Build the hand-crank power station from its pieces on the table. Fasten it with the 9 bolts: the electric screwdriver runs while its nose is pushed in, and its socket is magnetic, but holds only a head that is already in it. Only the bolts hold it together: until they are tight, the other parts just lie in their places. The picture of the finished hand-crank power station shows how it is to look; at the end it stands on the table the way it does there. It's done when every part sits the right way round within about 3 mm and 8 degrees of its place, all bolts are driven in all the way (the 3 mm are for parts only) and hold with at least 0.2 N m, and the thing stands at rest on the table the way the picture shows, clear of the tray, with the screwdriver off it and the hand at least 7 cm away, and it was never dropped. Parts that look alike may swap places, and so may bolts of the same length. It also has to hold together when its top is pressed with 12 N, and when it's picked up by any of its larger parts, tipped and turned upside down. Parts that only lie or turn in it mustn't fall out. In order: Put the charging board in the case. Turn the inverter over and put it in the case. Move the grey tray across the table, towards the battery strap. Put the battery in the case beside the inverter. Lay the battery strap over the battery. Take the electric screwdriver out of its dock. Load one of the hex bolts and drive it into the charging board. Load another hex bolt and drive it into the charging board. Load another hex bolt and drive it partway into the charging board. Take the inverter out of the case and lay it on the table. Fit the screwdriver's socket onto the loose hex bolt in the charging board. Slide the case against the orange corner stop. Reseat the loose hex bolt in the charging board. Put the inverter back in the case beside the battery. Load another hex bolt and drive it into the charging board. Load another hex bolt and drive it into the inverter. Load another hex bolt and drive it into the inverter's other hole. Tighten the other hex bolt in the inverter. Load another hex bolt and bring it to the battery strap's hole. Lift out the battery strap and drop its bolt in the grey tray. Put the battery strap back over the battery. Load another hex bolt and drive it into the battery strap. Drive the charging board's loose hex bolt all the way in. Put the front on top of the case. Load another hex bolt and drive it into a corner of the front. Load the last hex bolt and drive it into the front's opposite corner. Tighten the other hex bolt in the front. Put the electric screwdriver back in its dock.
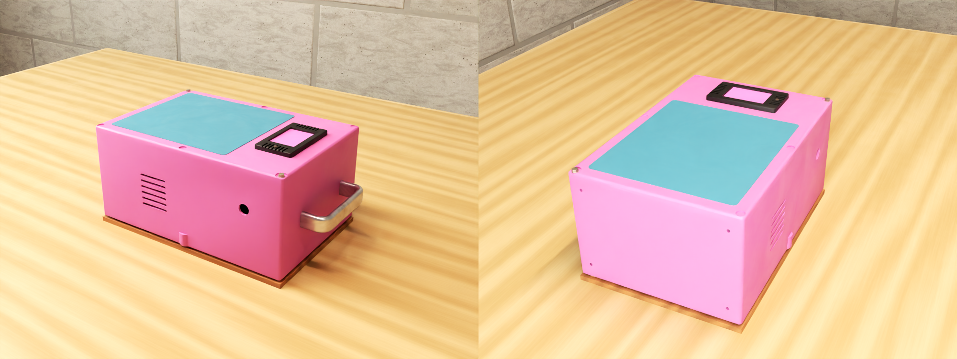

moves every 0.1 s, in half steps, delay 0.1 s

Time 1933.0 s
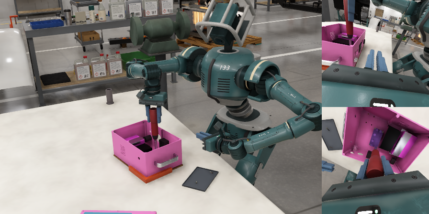C522 R485660608499600496406501533034e462621680 L531671598442509581581500558009e631636554

hold
hold
hold
hold
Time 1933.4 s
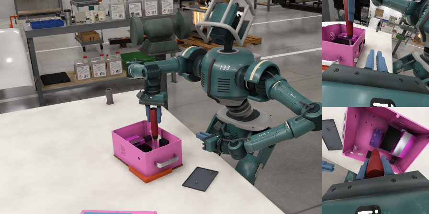C522 R485660608499600496406501533034e462621680 L531671598442509581581500558009e631636554

hold
hold
hold
hold
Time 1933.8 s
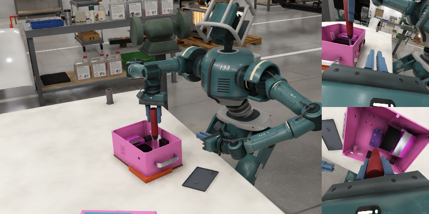C522 R485660608499600496406501533034e462621680 L531671598442509581581500558009e631636554

hold
hold
hold
hold
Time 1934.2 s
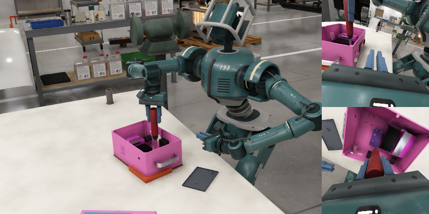C522 R485660608499600496406501533034e462621680 L531671598442509581581500558009e631636554

hold
hold
hold
R500506502
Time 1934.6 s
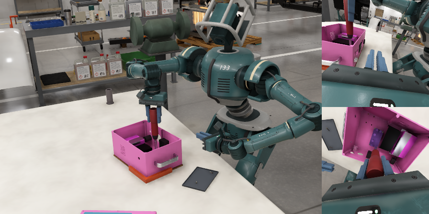C522 R485660608499600496406501533034e462621680 L531671598442509581581500558009e631636554

R500502500
R498496502
R496492506500502500500
R494492512496502498500
